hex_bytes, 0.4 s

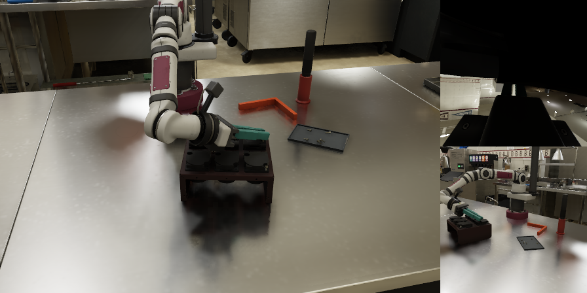R 93 421 770, 80 34 49, -52 1 85, 7. Camera 531, 0 51 86, 100 -1 0

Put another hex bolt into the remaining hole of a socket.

83680B820800800800E94
